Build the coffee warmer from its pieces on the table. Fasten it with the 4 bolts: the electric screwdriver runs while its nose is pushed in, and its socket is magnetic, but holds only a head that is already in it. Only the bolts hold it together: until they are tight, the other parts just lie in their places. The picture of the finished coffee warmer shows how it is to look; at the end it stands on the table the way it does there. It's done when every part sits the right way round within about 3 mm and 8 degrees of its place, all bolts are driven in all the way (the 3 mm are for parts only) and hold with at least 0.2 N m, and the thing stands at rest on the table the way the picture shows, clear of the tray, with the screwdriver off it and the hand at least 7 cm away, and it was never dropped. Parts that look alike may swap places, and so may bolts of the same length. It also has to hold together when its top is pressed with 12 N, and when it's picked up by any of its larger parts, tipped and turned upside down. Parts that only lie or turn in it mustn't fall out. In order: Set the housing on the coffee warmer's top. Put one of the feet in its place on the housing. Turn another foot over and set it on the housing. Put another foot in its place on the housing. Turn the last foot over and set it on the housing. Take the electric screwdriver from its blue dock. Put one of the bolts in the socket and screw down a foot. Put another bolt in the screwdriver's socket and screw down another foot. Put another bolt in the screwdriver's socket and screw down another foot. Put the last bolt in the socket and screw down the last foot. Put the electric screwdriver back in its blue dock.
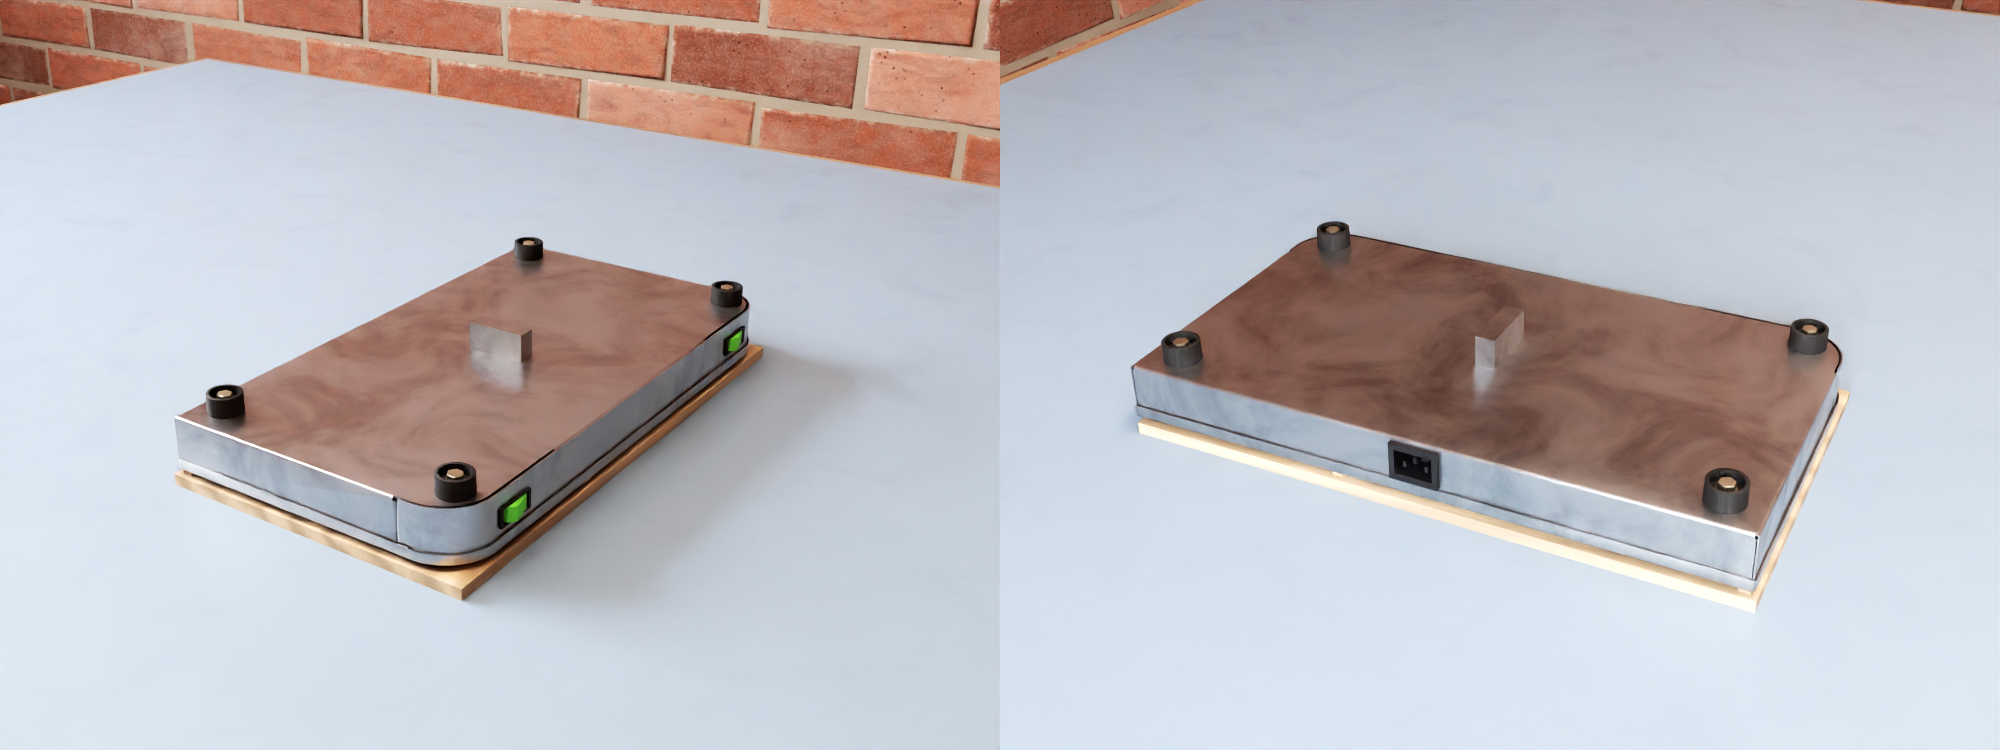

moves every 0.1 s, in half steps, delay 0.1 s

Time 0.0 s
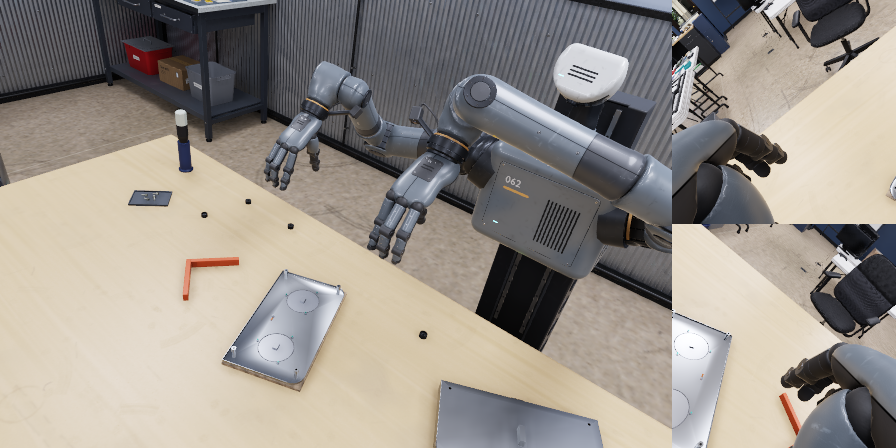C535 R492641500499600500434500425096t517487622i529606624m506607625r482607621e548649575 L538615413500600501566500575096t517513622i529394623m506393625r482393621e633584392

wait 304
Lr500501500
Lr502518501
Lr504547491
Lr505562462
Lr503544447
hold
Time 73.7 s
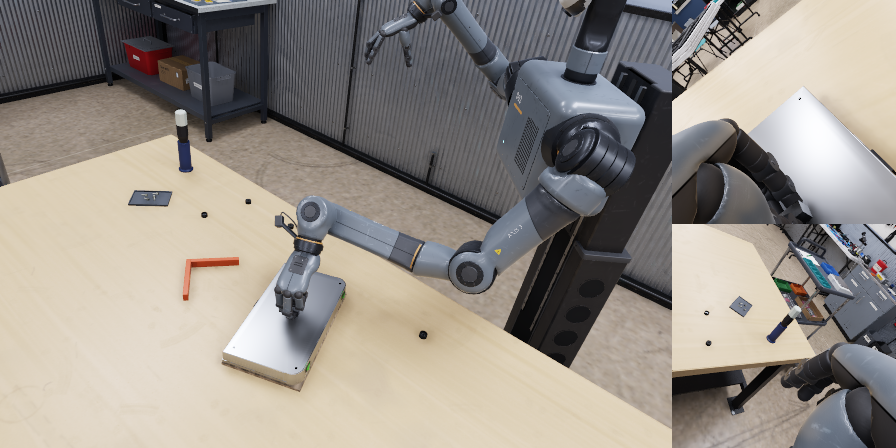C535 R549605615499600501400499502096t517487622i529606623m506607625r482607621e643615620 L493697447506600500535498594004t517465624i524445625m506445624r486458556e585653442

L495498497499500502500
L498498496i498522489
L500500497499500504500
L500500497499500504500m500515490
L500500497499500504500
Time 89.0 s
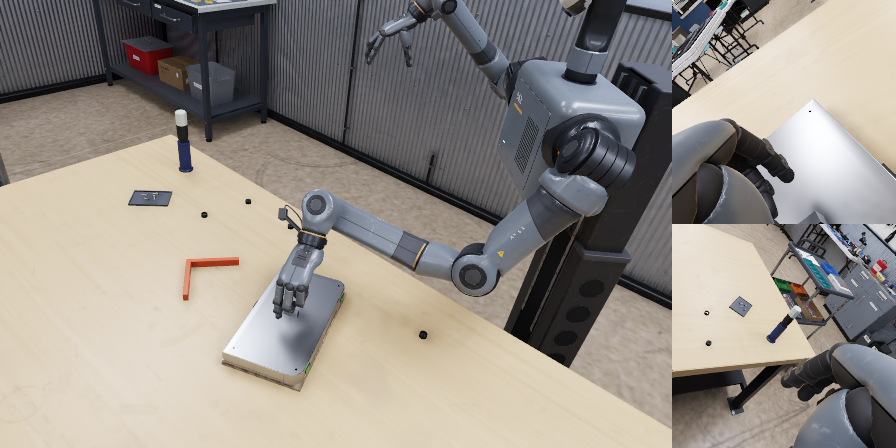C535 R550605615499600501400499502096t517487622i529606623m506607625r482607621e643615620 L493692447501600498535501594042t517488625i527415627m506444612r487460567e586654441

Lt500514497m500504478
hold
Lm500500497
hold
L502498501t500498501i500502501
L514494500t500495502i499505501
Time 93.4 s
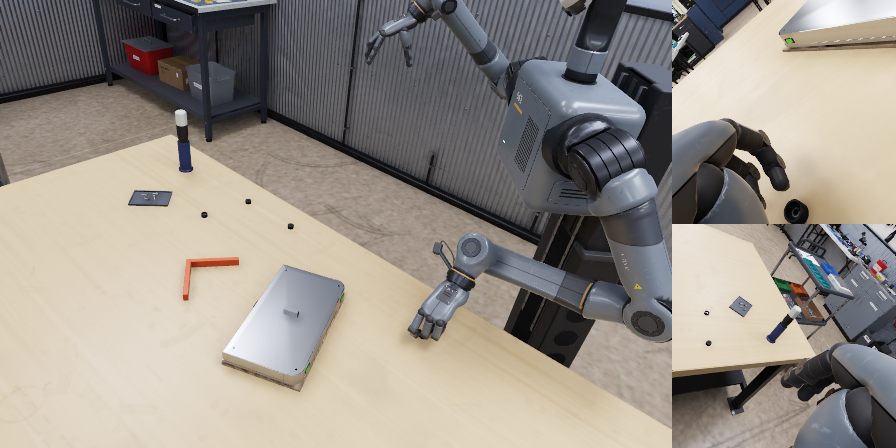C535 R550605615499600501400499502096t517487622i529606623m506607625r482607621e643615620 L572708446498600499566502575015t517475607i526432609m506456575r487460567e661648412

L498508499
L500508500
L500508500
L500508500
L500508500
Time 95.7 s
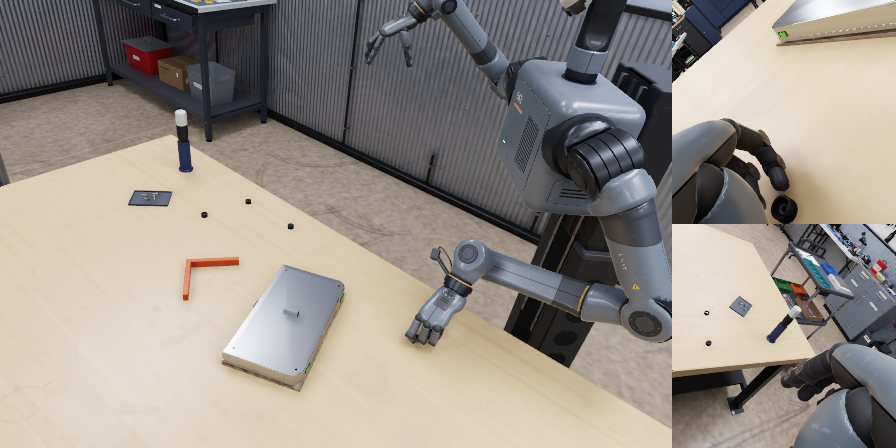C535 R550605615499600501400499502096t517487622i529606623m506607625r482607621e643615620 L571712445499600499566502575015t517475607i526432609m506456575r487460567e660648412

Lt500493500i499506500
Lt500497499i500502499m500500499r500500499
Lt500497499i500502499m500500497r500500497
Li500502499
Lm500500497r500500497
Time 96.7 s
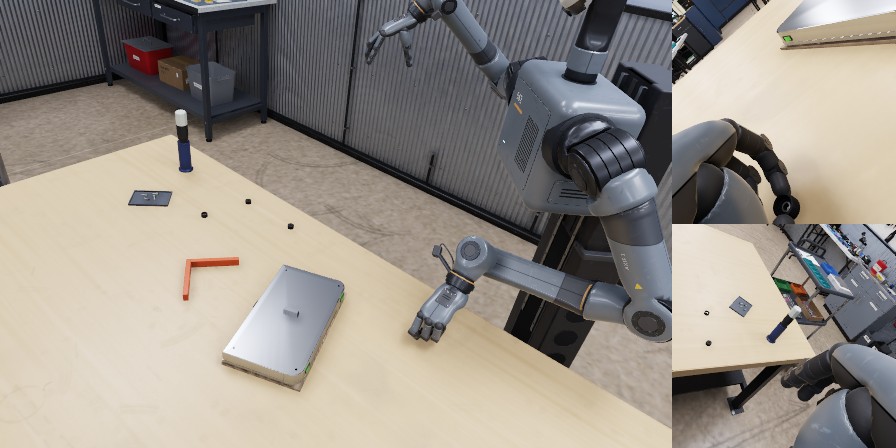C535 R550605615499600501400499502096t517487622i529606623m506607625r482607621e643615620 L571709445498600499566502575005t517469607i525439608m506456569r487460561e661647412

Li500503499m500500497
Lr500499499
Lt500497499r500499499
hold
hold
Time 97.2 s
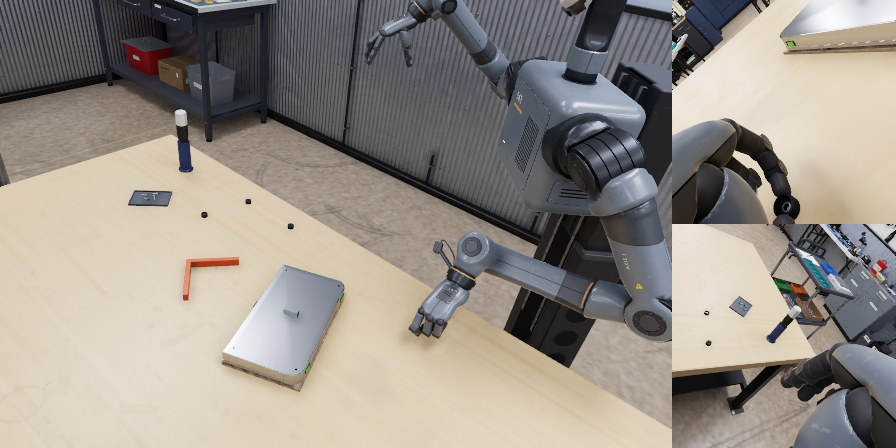C535 R550605615499600501400499502096t517487622i529606623m506607625r482607621e643615620 L571707445498600499566502575005t517469607i525439608m506456565r487458558e662647412

hold
L491488496500496500500
L478472489500494500500
L458456480500490500500
L440446470500484500500e455530515
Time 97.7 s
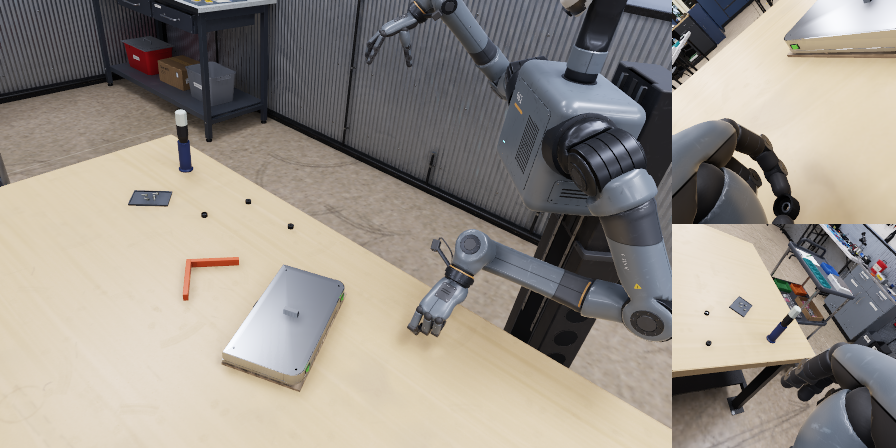C535 R550605615499600501400499502096t517487622i529606623m506607625r482607621e643615620 L569704444499600499565502576005t517468607i525439608m506456565r487458558e661648413

L428446464500480500500
L418454460500480500500
L412468458500482500500
L408478457500482500500e408530516
L406488456498482499500
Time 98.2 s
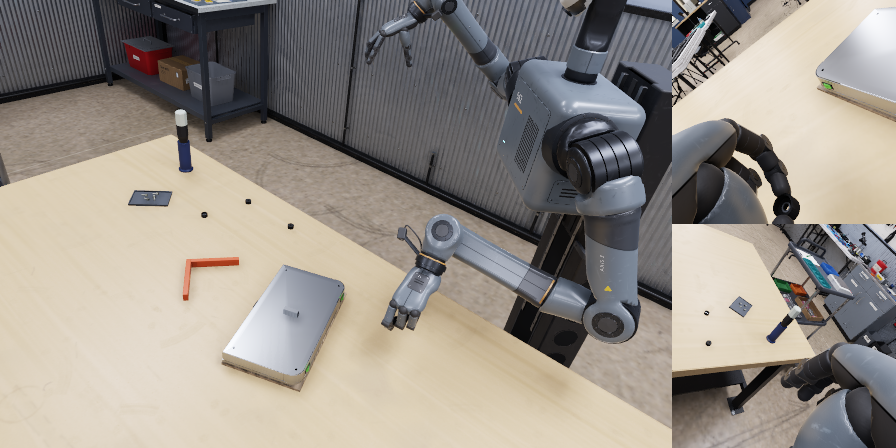C535 R550605615499600501400499502096t517487622i529606623m506607625r482607621e643615620 L550692435499600499551501586005t517468607i525439608m506456565r487458558e644658419

L407494455498482499500
L407498455499482502500
L406500453499482502500e409500504
L406500453499482502500
L407500455499482502500
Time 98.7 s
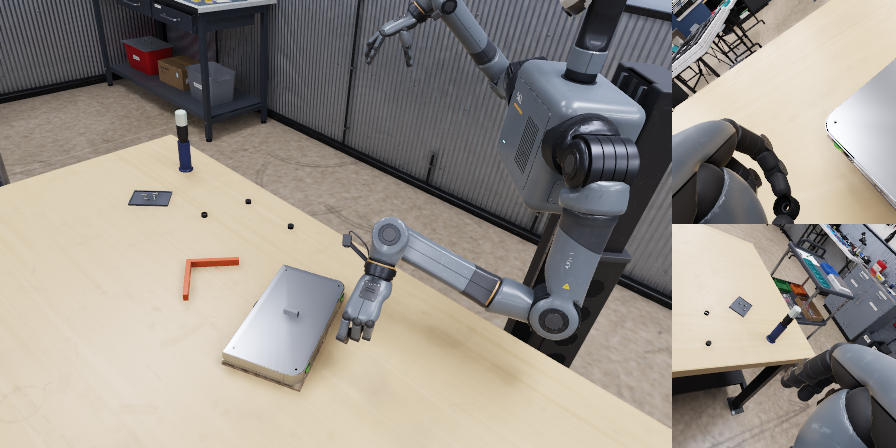C535 R550605615499600501400499502096t517487622i529606623m506607625r482607621e643615620 L525690423500600499536501593005t517468607i525439608m506456565r487458558e619661422

L412508458499484502500i500503499
L420516461499484502500
L440522470499488502500
L464524482499492502500t501497499
L482516490500496503500
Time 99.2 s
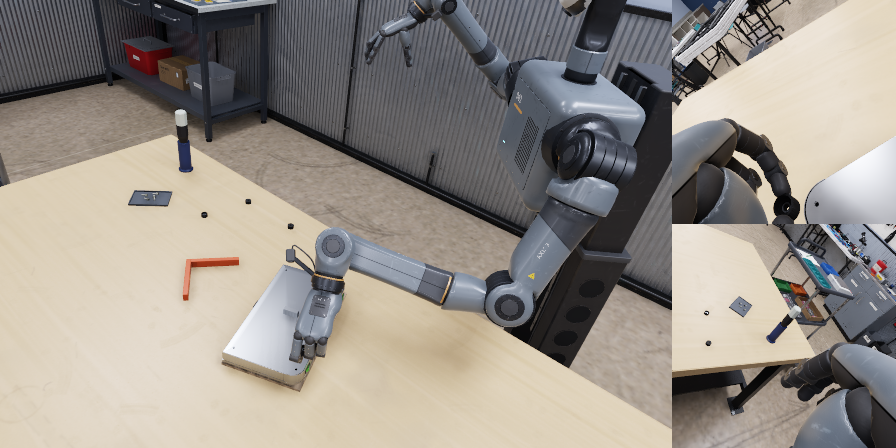C535 R549605615499600501400499502096t517487622i529606623m506607625r482607621e643615620 L503693412501600499522501598005t517468607i525439608m506456565r487458558e597657424

L495506497
L500500500499500502500
hold
hold
hold
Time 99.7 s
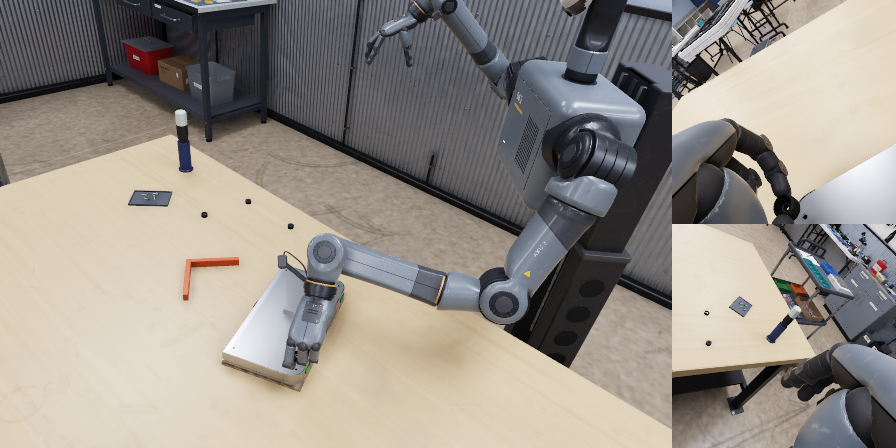C535 R550605615499600501400499502096t517487622i529606623m506607625r482607621e643615620 L501695411500600499520502598005t517468607i525439608m506456565r487458558e595656425

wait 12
L500502500
L500510497
L501520496
L501524496i500504499e503498492
L501522496
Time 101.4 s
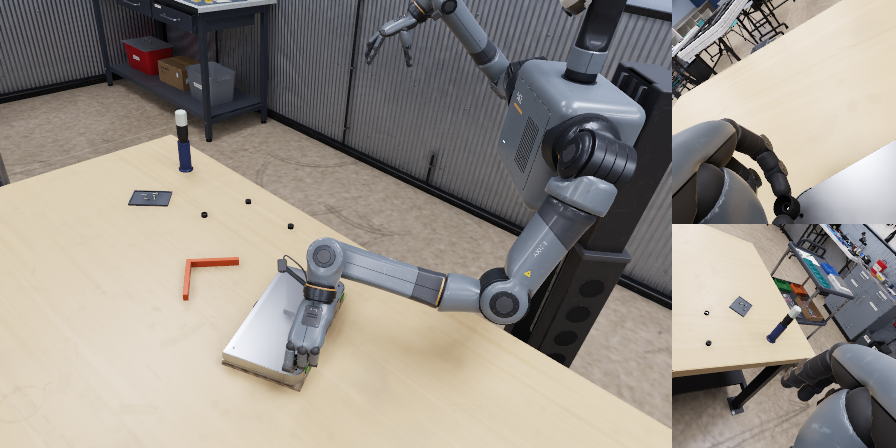C535 R550605615499600501400499502096t517487622i529606623m506607625r482607621e643615620 L501697411500600498520502598005t517468607i525439608m506456565r487458558e596656425

L501516496
L501512498
L500508500
L500504500i500503498
L500502500t502497499
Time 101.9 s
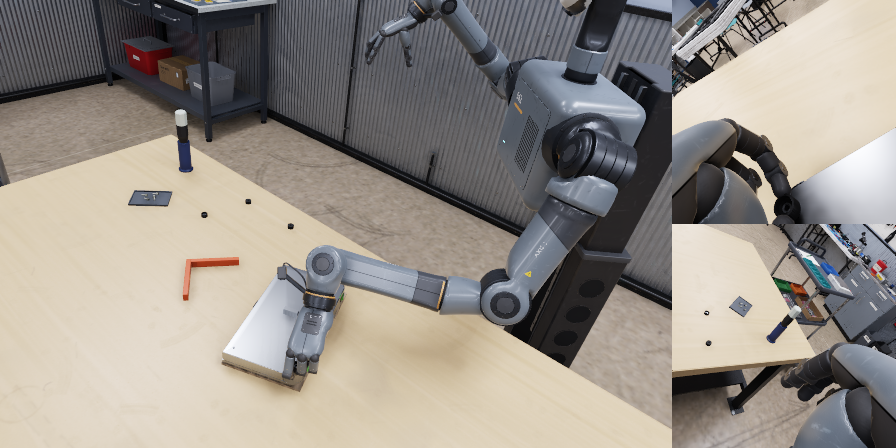C535 R550605615499600501400499502096t517487622i529606623m506607625r482607621e643615620 L501702410500600498520502598004t517468607i525440609m506456565r487458558e596656424

hold
hold
hold
hold
hold
Lt500497499
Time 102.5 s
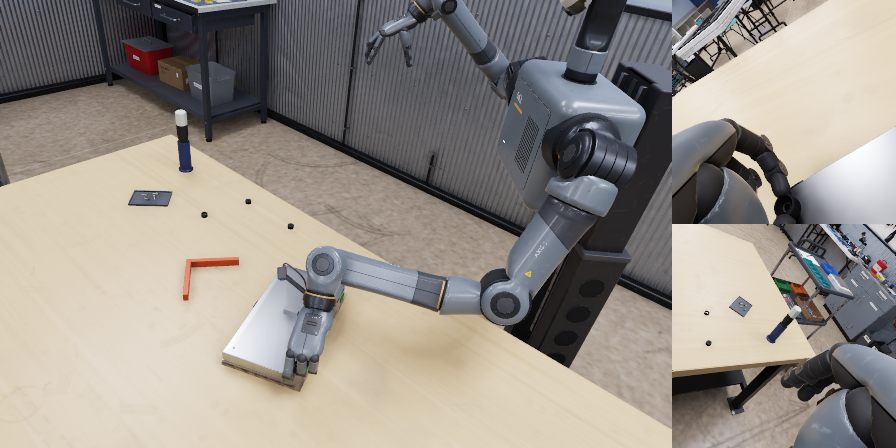C535 R550605615499600501400499502096t517487622i529606623m506607625r482607621e643615620 L501702410500600498520502598005t518469607i525439608m506456565r487458558e596656424

hold
hold
hold
hold
Lt500499500i500501500
Lt500501500i500499500
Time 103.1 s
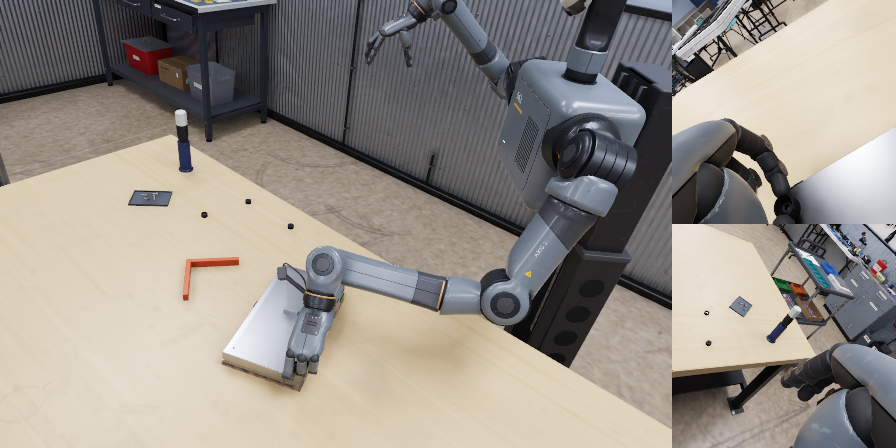C535 R550605615499600501400499502096t517487622i529606623m506607625r482607621e643614620 L501702410500600498520502598005t517469607i525439608m506456565r487458558e596656424

Lt500501500
Lt500502500i500498500
Lt500503500i500498500
Lt500502500i500498500
Lm500500503r500501502
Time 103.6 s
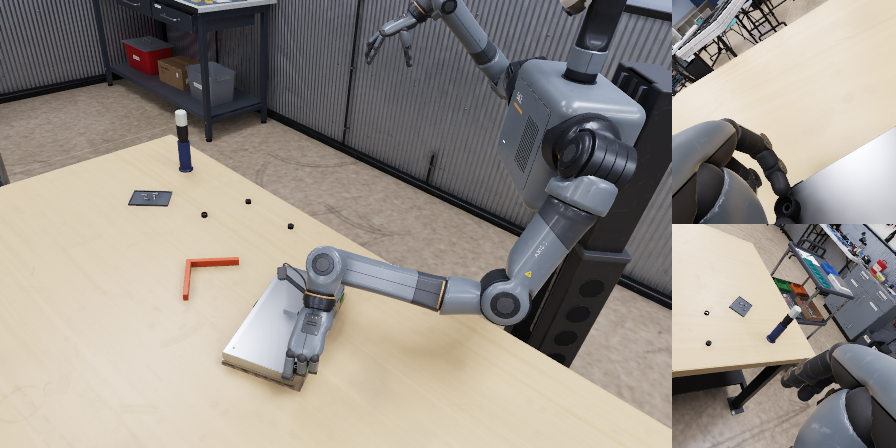C535 R550605615499600501400499502096t517487622i529606623m506607625r482607621e643614620 L501702410500600498520502598008t517471607i525437609m506456565r487458558e596656424

Lt500501500i500498500m500500506r500501505
L500490500t500502500i500497500m500501507r500502506
L500476500i500498500m500500506r500501505
L500470497t500503500i500497500r500500504
L501474498
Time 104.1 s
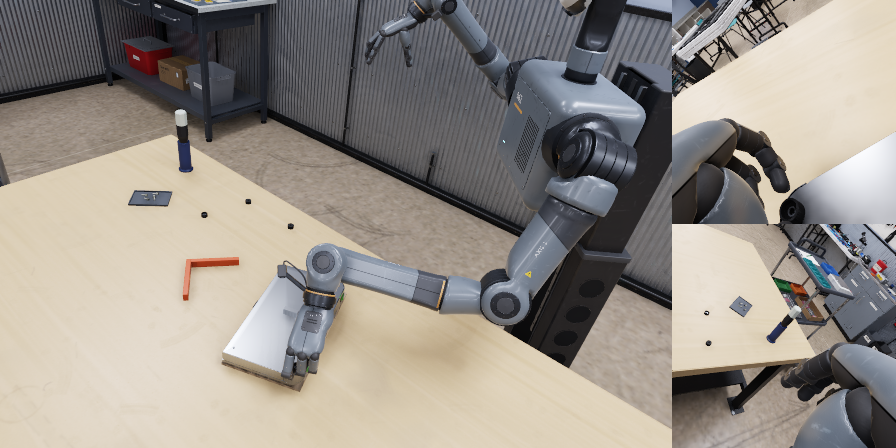C535 R550605615499600501400499502096t517487622i529606623m506607625r482607621e643614620 L501701410499600498520502598011t517473607i526434609m506457572r487460563e596656424

L500484500m500500501
Lm500500501
hold
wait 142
Rm500492500r500498500
Rm500470495r502475501
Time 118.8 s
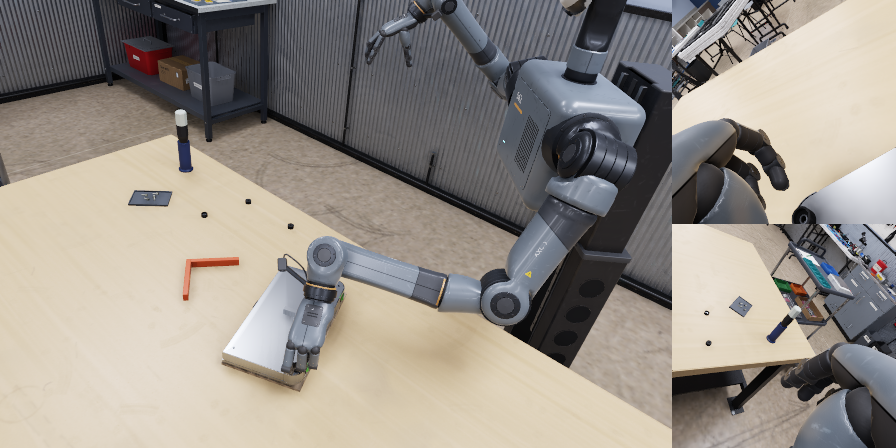C535 R550605615499600501400499502096t517487622i529606623m506607625r482607621e643614620 L501696410500600498520502598015t517475607i526432609m506456575r487459566e596656424

Ri500499500m500447475r505446485
Rm500449455r504442459
Rm500470458r502462447
Rr500487466
hold
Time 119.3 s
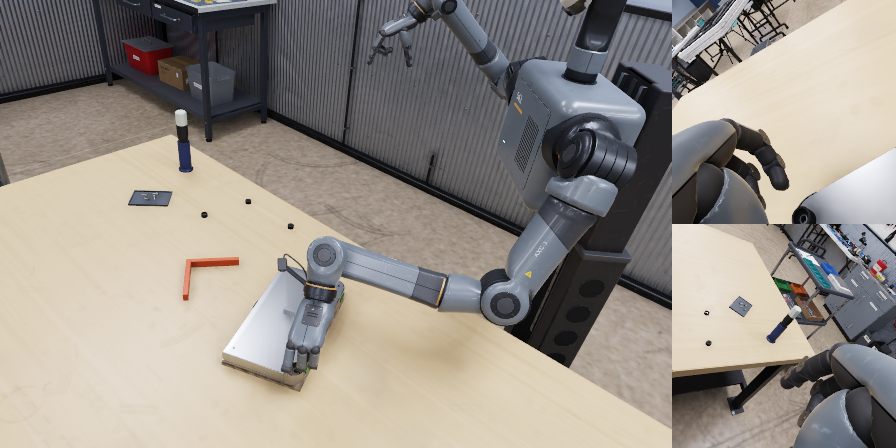C535 R550605615499600501400499502072t517487622i529605624m506545583r487542583e643614620 L501696410500600498520502598015t517475607i526432609m506456575r487459566e596656424

Rm500500498r500500495
hold
hold
hold
R493508495t500505501i499495501 L505492496500504500500
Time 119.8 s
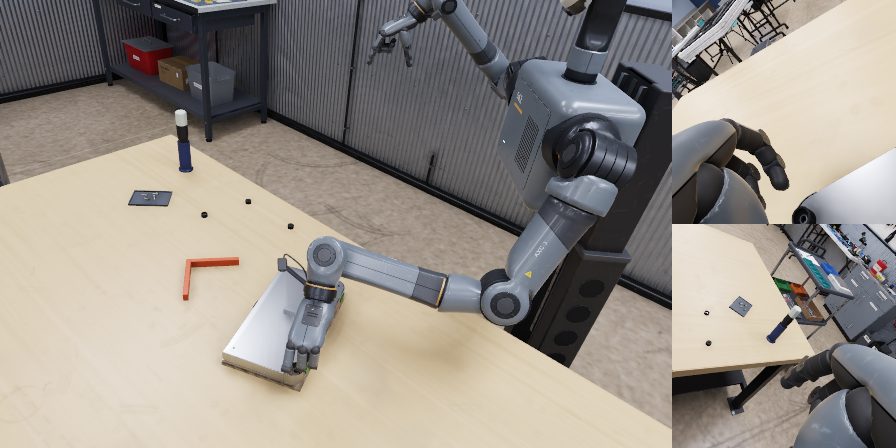C535 R550605615499600501400499502071t517487622i529605624m506544575r487540567e643615620 L501696410500600498520502598015t517475607i526432609m506456575r487459566e596656424

R484520489 L514478488500514500500
R470538477500502500500t500509501i499491501 L526466477500524500500
R456554465t500508501i499493501 L535460468501532498500
R447566458500502500500t500511499i499489497 L539460462501536498500
R445570454500504503500t500506500i500495500 L544462458501536498500
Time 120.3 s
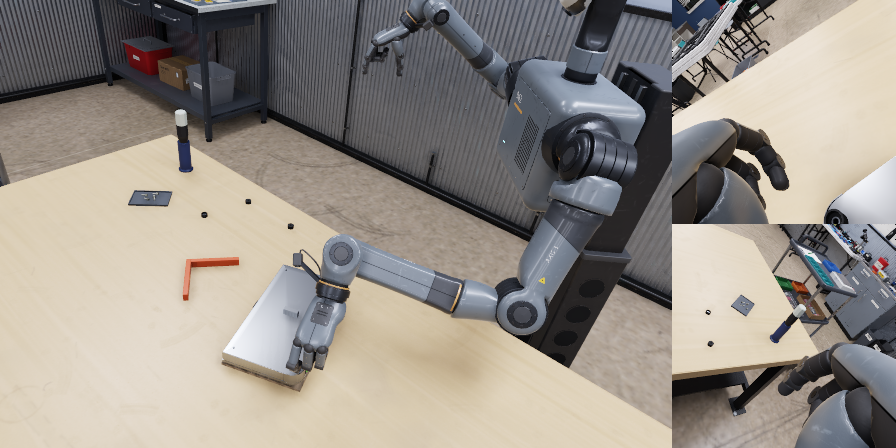C535 R543613611500600500400500503057t517496623i528596625m506544575r487540567e642614620 L505690406499600499535502593015t517475607i526432609m506456575r487459566e603657417

R443570453500504503500t500506496i500493494 L547464457501536498500
R444568451t500506493i500494493 L547466457500536500500e571484447
R447568450500502503500t500510486i499490486 L547468457500536500500
R448570449500504503500t500511488i499490490 L548470456501536498500
R452570447499504502500t500511492i499489494 L548470456501536498500
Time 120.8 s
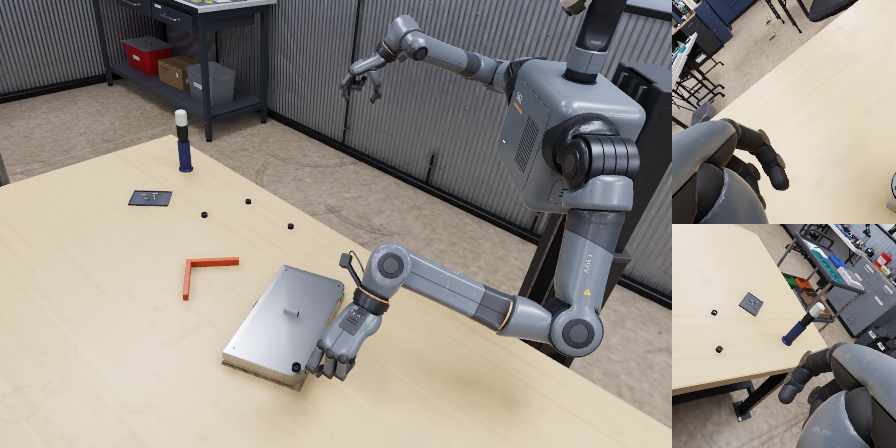C535 R528632598499600501400499506037t517510616i527582615m506544575r487540567e636611622 L518680394499600499565501576015t517475607i526432609m506456575r487459566e622654404

R455572446498504503500t500511497i499490498 L550470457501536498500
R459572444t500503499i500497499m500500499 L549470458503536500500
R461574441500502503500t501508498i500493497m500500497r500500498 L547470457503536500500
R465574439500504503500t501513496i499488495r500500497 L545470456500536500500
R466574437t502517494i499485493m500500497r500500497 L547470457500536500500
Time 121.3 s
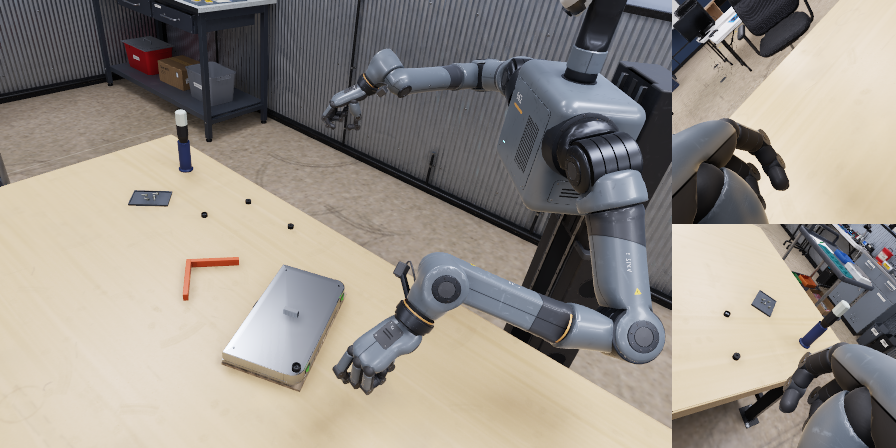C535 R517651584499600501400499509018t517522607i526569608m506544574r487540567e623613622 L531672383500600500587500550015t517475607i526432609m506456575r487459566e640646395

R468574438499502502500t501514495i499488495m500500497r500500497 L542472461501530498500
R466574440499504502500t499491503i501509505m500500503r500500502 L532480471501522498500
R463576442r500500503 L519488484500514500500
R459574444500502503500 L506496495500506500500
R457574446500502503500
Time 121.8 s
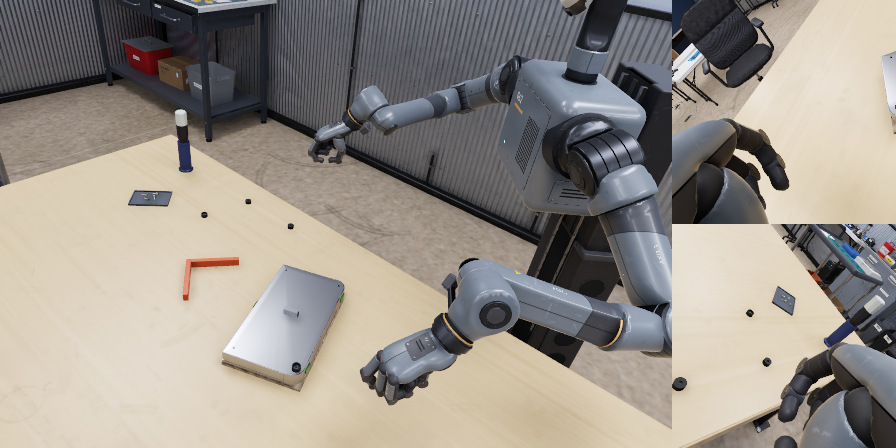C535 R508671568498600501401498512008t518529606i526564608m506544574r487540565e610629613 L540666374500600500596500527015t517475607i526432609m506456575r487459566e650638391

R457574446499504502500 L498500499
R457574446499504502500
R456574447
R457570450500502503500
R459564454500504503500
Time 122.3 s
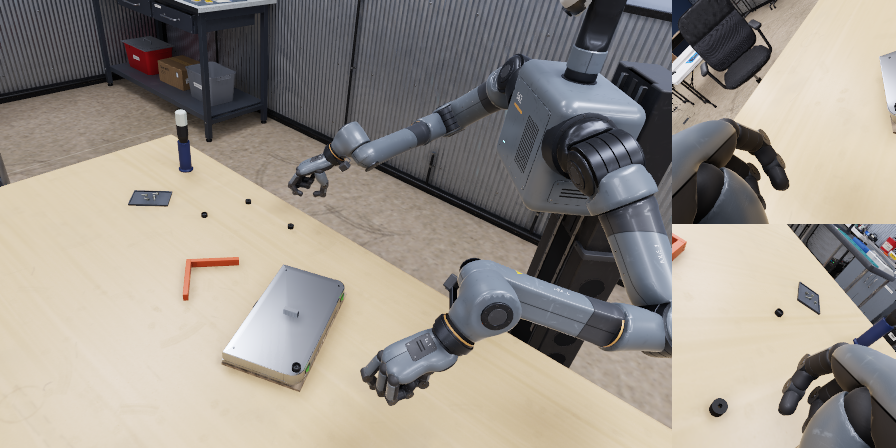C535 R496691553498600501401498514015t517524607i526568609m506544575r487540566e599641598 L540666374500600500596500527015t517475607i526432609m506456575r487459566e650638391

R466552461
R477538474499502502500
R488522486
hold
hold
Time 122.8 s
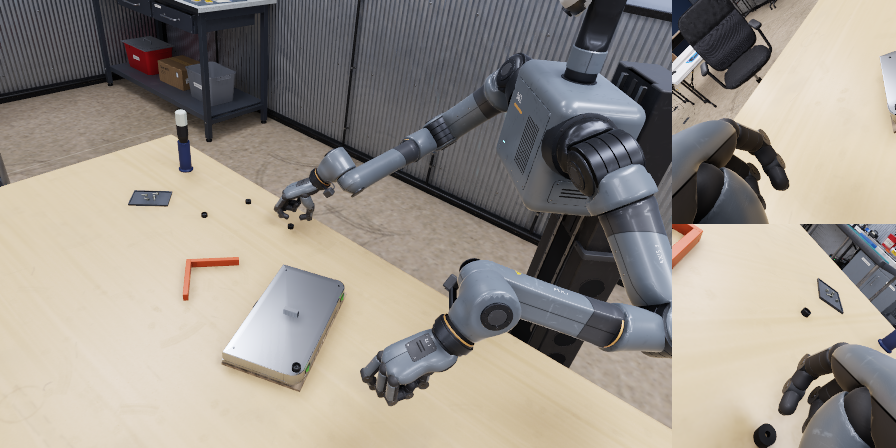C535 R489703544497600501401497516015t517524607i526568609m506544575r487540566e592646586 L540666374500600500596500527015t517475607i526432609m506456575r487459566e650638391

hold
R500500500
hold
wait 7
R500500500506500502500e493496503
R498502499516500501500
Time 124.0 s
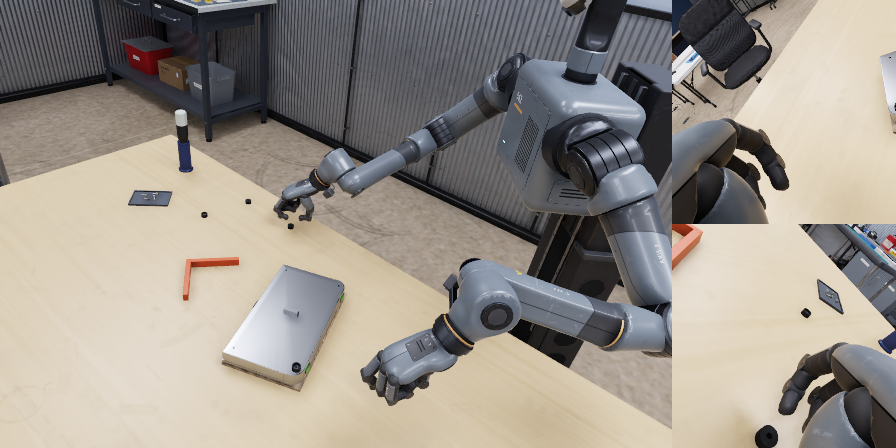C535 R488704544497600501401497517015t517524607i526568609m506544575r487540566e592646586 L540666374500600500596500527015t517475607i526432609m506456575r487459566e650638391

R498504499526500501500
R498508496533500501500
R497508498537500504500
R498508499538500502500
R498506499539500503500
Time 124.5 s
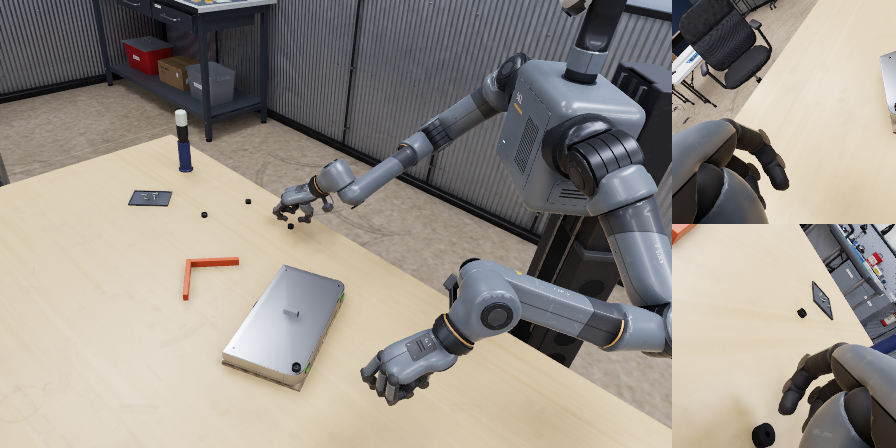C535 R488705545495597525402491515015t517524607i526568609m506544575r487540566e587646582 L540666374500600500596500527015t517475607i526432609m506456575r487459566e650638391

R498508499539500503500
R497508498538500502500
R497508498539500503500
R497508498539500503500
R498508499537500504500
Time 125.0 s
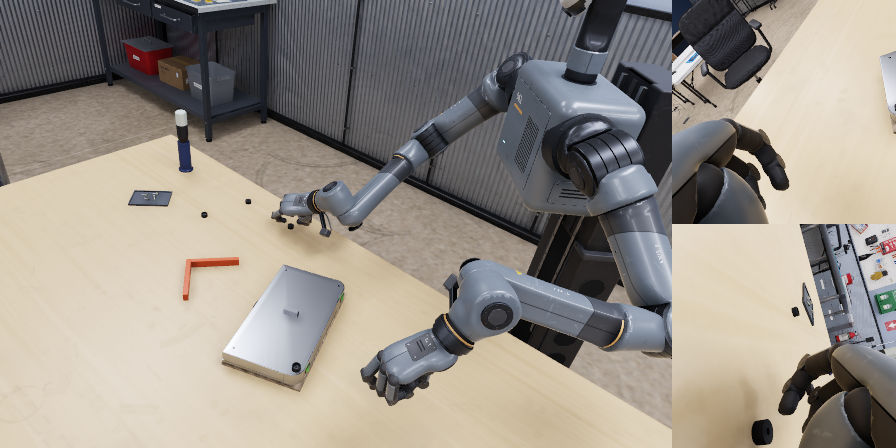C535 R487706545493584554402484511015t517524607i526568609m506544575r487540566e581646572 L540666374500600500596500527015t517475607i526432609m506456575r487459566e650638391

R498508499532500503500
R498508499523500502500
R498508499514500500500
R500508500
R502508501
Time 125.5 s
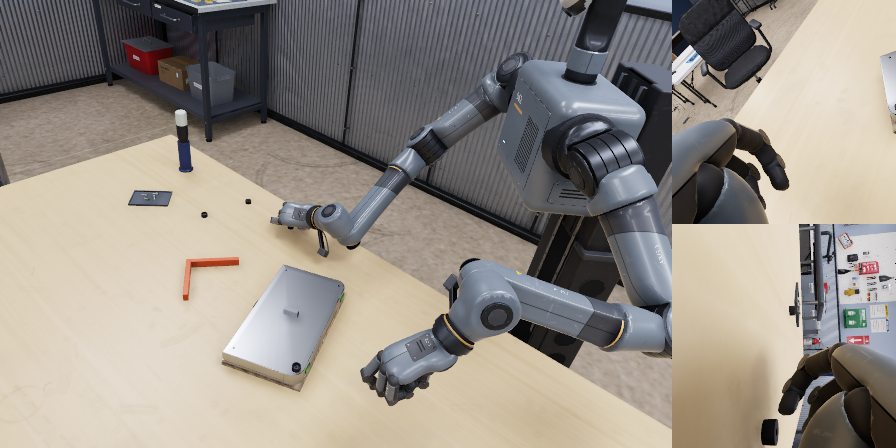C535 R486708546491564576402479506015t517524607i526568609m506544575r487540566e578646562 L540666374500600500596500527015t517475607i526432609m506456575r487459566e650638391

R502510501500500500500
R502510501
R500508500
R500500500
hold
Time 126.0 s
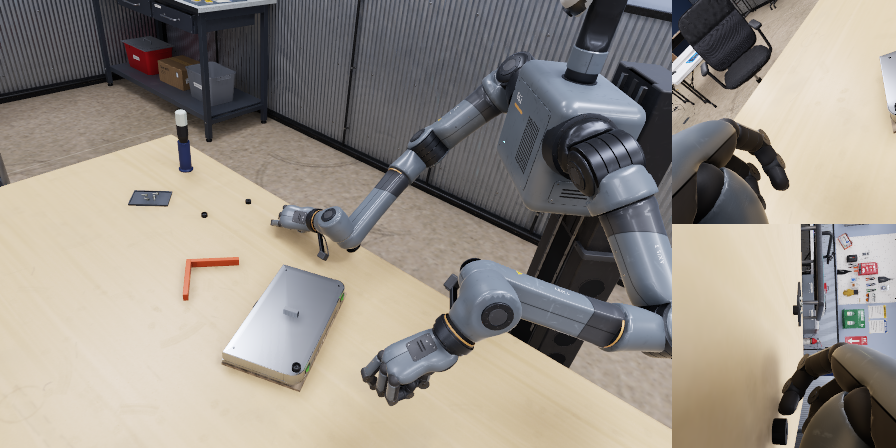C535 R487710546491563577402479506015t516525607i526568609m506544575r487540566e578646560 L540666374500600500596500527015t517475607i526432609m506456575r487459566e650638391

Rt501500501
hold
hold
hold
hold
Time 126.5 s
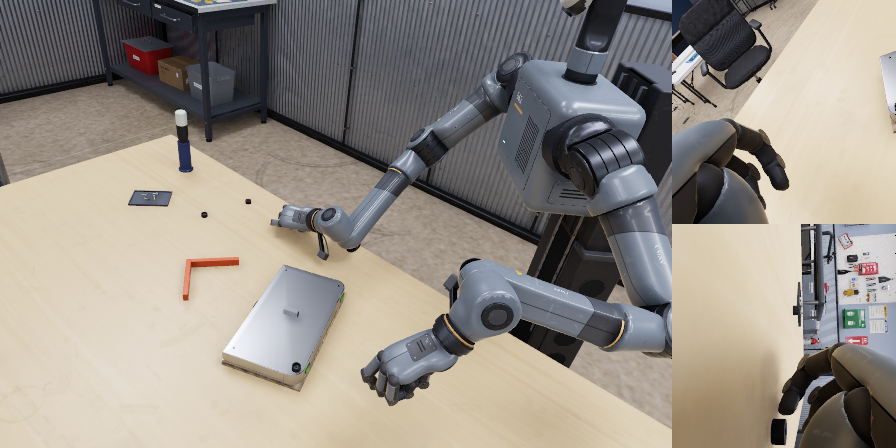C535 R487709546491564577402479506015t517525608i526568609m506544575r487540566e578646560 L540666374500600500596500527015t517475607i526432609m506456575r487459566e650638391

Rt501503500i500496500
Rt500505500i499495500
Ri499495500
Ri500496500
hold
Rt500502500
